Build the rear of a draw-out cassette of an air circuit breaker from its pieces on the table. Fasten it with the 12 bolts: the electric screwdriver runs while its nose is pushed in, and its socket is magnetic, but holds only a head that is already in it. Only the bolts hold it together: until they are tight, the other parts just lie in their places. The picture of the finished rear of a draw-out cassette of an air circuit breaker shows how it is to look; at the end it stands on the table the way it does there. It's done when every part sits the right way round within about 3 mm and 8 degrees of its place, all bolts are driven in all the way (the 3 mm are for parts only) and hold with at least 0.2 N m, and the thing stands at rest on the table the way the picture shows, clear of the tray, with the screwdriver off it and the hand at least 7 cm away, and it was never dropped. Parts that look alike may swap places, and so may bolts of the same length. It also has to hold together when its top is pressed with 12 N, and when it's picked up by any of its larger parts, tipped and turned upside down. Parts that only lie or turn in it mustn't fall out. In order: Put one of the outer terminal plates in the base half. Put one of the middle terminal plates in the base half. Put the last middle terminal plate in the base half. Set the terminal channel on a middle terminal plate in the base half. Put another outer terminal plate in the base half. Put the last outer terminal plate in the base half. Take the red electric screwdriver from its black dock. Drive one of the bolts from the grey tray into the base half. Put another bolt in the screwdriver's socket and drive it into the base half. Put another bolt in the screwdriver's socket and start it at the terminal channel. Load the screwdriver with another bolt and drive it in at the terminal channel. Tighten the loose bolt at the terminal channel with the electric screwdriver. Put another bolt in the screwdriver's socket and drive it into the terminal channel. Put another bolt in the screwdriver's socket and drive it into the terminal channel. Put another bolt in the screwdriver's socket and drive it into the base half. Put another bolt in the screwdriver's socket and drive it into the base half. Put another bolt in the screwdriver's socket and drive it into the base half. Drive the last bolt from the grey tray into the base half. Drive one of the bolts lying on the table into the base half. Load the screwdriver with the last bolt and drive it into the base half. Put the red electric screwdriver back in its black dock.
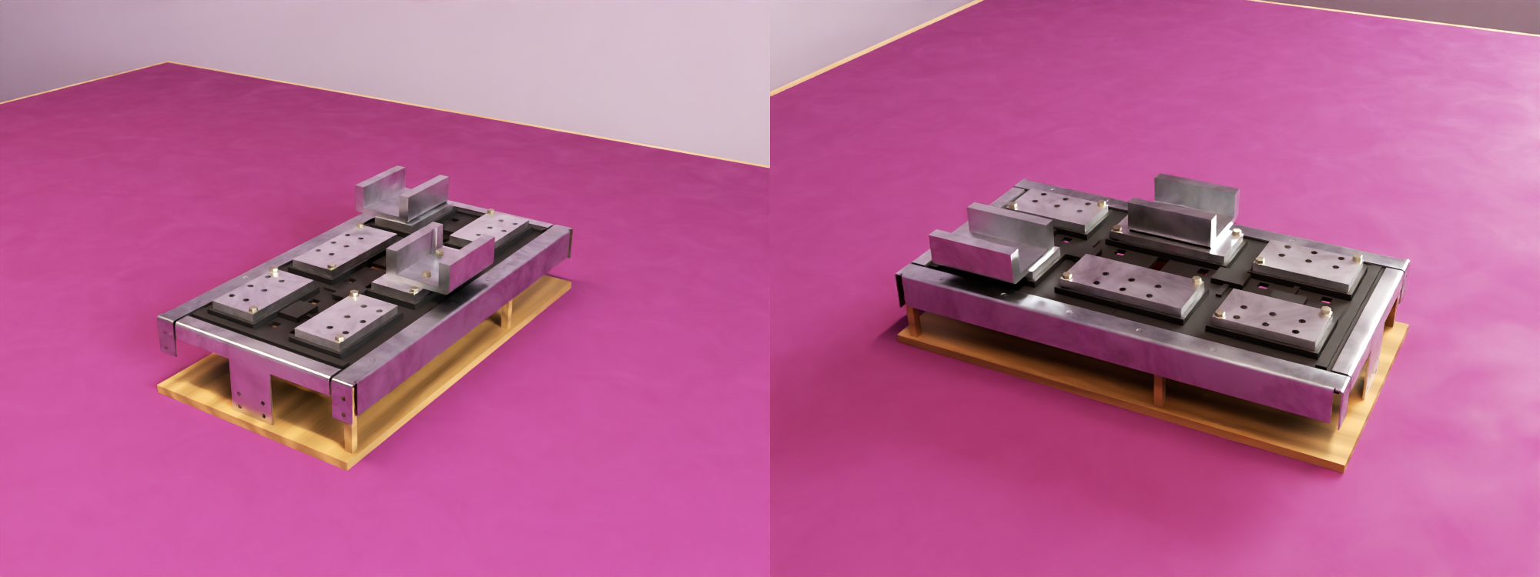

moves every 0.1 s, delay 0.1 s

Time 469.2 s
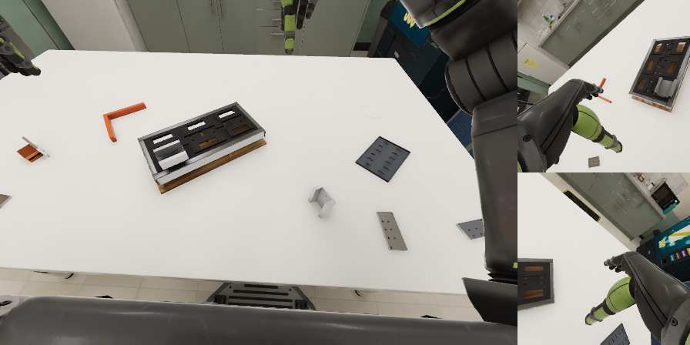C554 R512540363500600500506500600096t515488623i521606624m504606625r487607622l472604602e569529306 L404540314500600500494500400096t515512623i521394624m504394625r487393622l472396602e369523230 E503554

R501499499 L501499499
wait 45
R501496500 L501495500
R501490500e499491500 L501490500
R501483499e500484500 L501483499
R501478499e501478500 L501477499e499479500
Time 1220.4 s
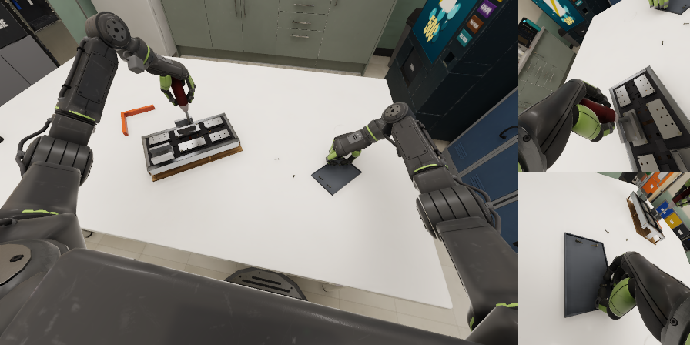C556 R566641352495600500400495493006t517532606i518562608m506543574r490540566l479539560e587589284 L437597383496600502416497446025t520478624i524437625m506438626r490457556l478458551e399579307 E512556

Lt492472491i498514495
Rt500499500
L501506498t492472491
Rt500501500i500499500
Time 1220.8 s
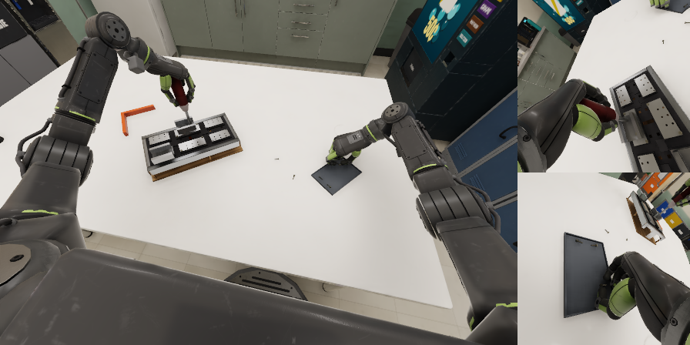C556 R566641352495600500400495493006t517532606i518562608m506543574r490540566l479539560e587589284 L437597383495600502416497446024t522477624i523437625m505439626r490457556l478458551e399579307 E512556

R500501499t500504499i500497499m500500498r500500499l500500499 Lt492471491
Rt501505498i501496498m500500497r500500497l500500497
Rt501505498i501495497m500500497l501500497 Lt492471490
Rt501504499i501496498m500500497r500500497
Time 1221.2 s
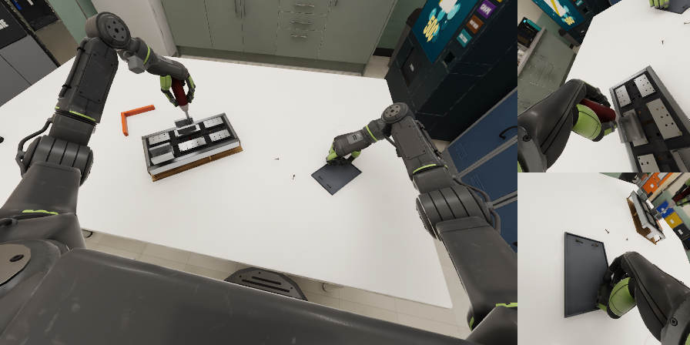C556 R566641352495600500400495493001t518535605i518560607m506543573r490540565l479539559e587589284 L438597383496600502416497446024t520478624i523437625m505439626r490456556l478458551e399579307 E512556

R500500499i500497499m500500497r500500497l501501498 Lt492471490
R500501499t500502500i500498500m501500497r500500497l500500498 Lt492471490
R500501500t500502500i500498500m501500497r500500497l500500498 Lt492471490
R500502500m500500497r500500497l500500498 Lt491471490i499512496
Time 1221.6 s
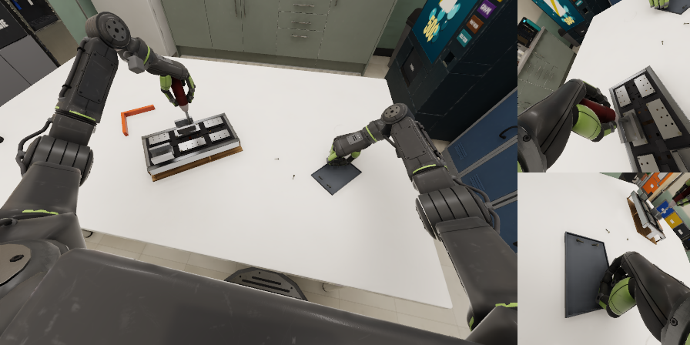C556 R566642352495600500400495493000t519539604i519556605m506543569r490540561l479540556e587589284 L438597383496600502416497446025t519478624i523438625m505438626r490456556l478458551e399579307 E512556

Rt499498502i500501502m500500497l500501498
Rt499496503i499503503m500501499r500501499
Rm500501502r500501502l500500501
Rt499496502m500500504 Lt492471490
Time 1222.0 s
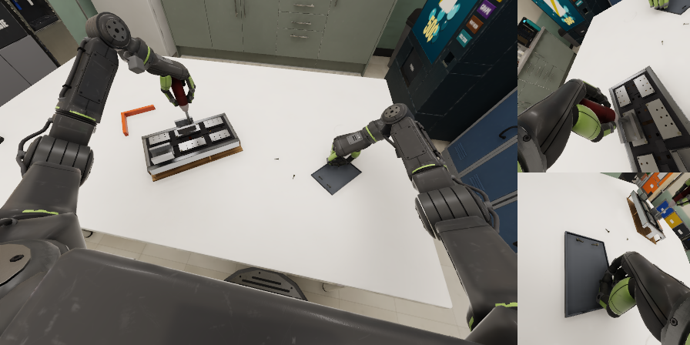C556 R566642352495600500400495493000t519540604i519555606m507543566r490540559l479540553e586589285 L438597383496600501416497446025t518478624i524438625m505438626r490456556l478458551e399579307 E512556

R500502499m500500502r500500503l500499503
Rt499502502i500497502m500500507r500499506l500499505
R500502499
R500502499
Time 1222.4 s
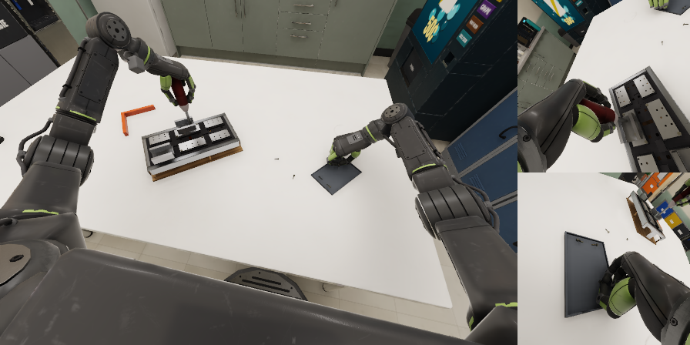C556 R566642352494600500400494493000t518539605i519556607m507543569r490541563l479539556e586589285 L438597383496600501416497446025t516478624i524438625m505438626r490456556l478458551e400579308 E512556

R501502499t500500501 Lt492471491
Rt500501499i500499499m499500500r500500499
Rt501503498i501496498m500500497r500500497l500500498
Rt501505497i501495497l501500497
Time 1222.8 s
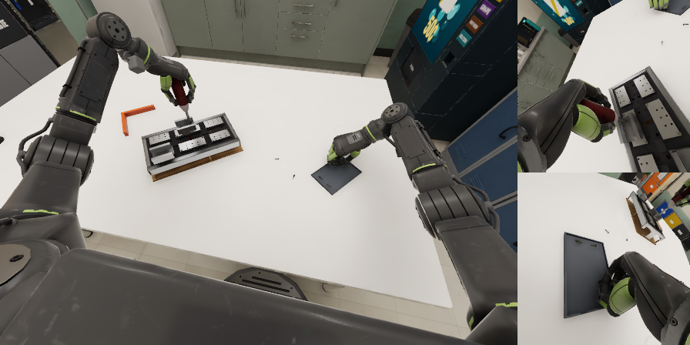C556 R566641352494600500400494493000t517540606i519554608m507543574r490540566l479539559e587589285 L438597383496600501416497446025t516478624i524438625m506438626r490456556l478458551e400579308 E512556

Rm500500497r500500497 Lt493470490
Rm500500497r500500497l501501497
Rm500500497e489508500
Rm500500497r500500497l500500498
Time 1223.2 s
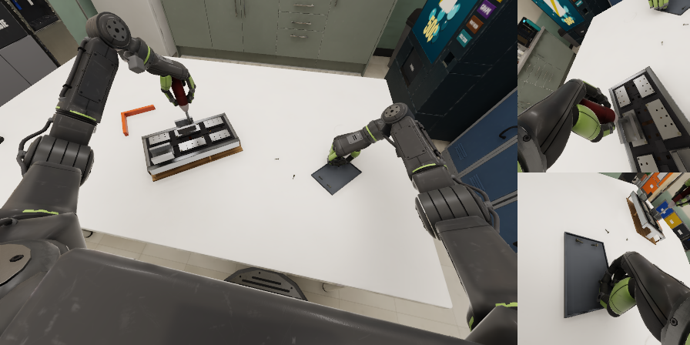C556 R566641352494600500400494493000t518541605i519554607m506544571r490540562l479539556e586589285 L438597383496600501416497446025t516478624i524438625m506438626r490456556l478458551e400579308 E512556

R499499499m500500497r500500497l500500498
R500497499t500504498m500500497l500500498
R500492499i501496498m500500497r500501497l500501498
R500490499m500500497l500501498 Lt492470490
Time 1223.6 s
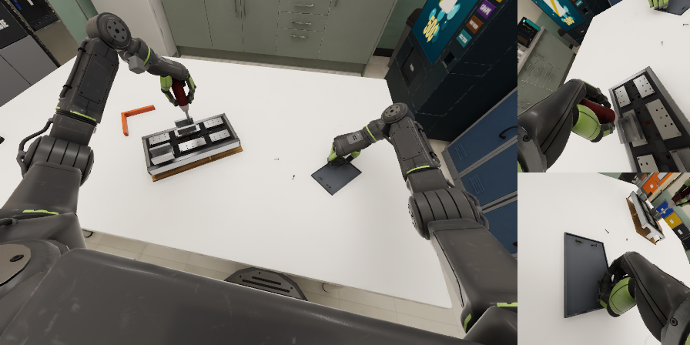C556 R566641352495600500400495493000t518541605i519553607m507544567r491540559l479540553e584591285 L438597383496600501416497446025t516478624i524438625m506438626r490456556l478458551e399579307 E512556

R499491500
R499493500m500501498r499501499l500501499
hold
Rm500501499r499501499
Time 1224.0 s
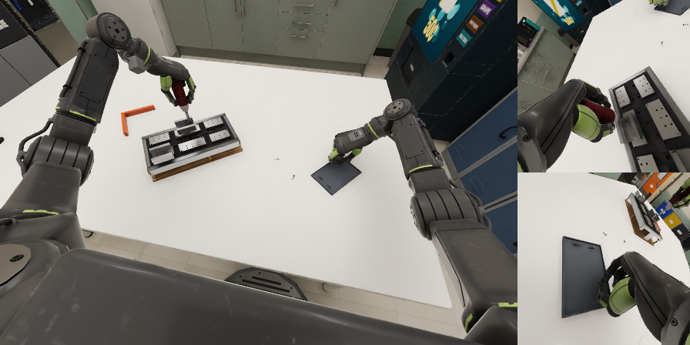C556 R566638352495600500400495493000t518541605i519553607m507544564r491541557l479541551e585590285 L438597383496600501416497446025t515478624i524439625m506438626r490456556l478458551e399579307 E512556

Rr500502499
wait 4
Rt500503499
hold
hold
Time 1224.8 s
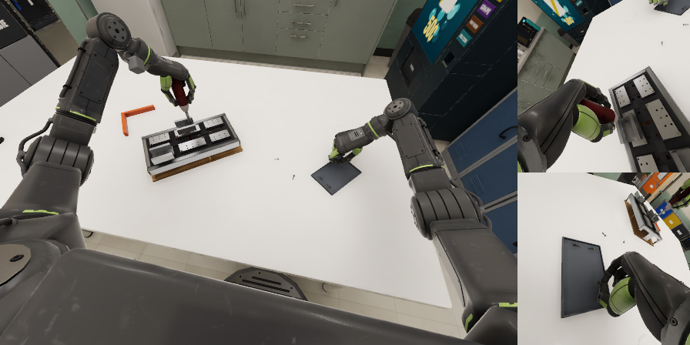C556 R566638352495600500400495493000t518541605i519553607m507545563r490543556l478542551e585590285 L438597383496600501416497446025t515478624i524439625m506438626r490456556l478458551e399579307 E512556

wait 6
L500503499t492474492i498510497m501511496
L501500499t495477494i498508497m500510496
L501500499t496489498i499504499m500505498
Lt501500500i501500500m499500500r499500500
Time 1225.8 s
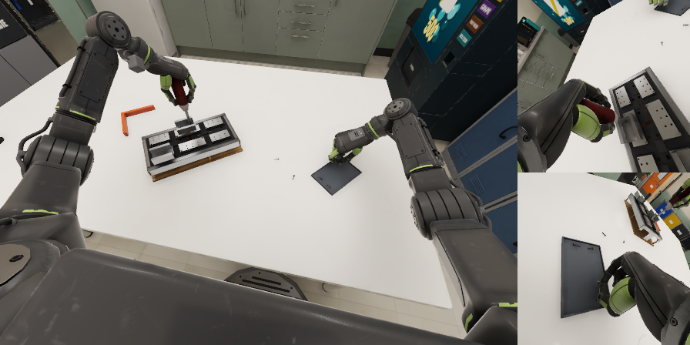C556 R566638352495600500400495493000t518541605i519553607m507545563r490543556l478542551e585590284 L438596383496600501416497446026t515479624i523438625m506438626r490456556l478458551e399579307 E512556

Lt500502500i500498500m500498500r500499500
Lt499504500i500496500m500496500r501500500
Li500491500m500490500r501502502l500501502
Li500491500m500490499r500502504l500501503
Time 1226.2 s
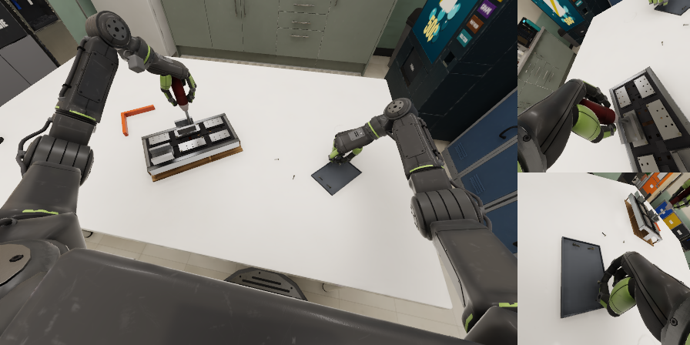C556 R566638352495600500400495493000t518541605i519553607m507545563r490543556l478542551e585590284 L438596383496600501416497446032t516482624i524435625m506435626r490456556l478458551e399578307 E512556

Lt499500500i500494500m500494499r500503508l501502506
Lr500502506l501501503
Lt499499500m501501500r500503508l501502503
L498502498498500501500t499498500r500501508l501501503
